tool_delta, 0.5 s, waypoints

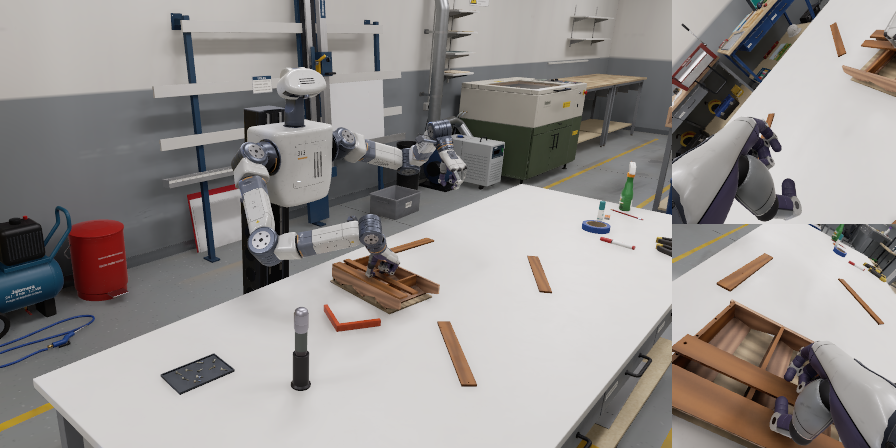R 150 758 1683, -19 97 14, 78 7 62, 12, tips 16 28 107, 18 65 107, 6 45 63, -10 43 56, -21 42 51. L 423 558 2022, -1 100 0, -46 0 89, 23, tips 16 -20 107, 17 -74 107, 6 -43 74, -10 -40 66, -21 -39 59. Base. Camera 815, 1 33 94, 100 -3 0

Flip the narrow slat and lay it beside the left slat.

R500500500502500502506t499496501i499504500m500500501r500500501l500500500 L500500500500500500501t499500501i500499500m500500500r500500500l500500500 B500500500
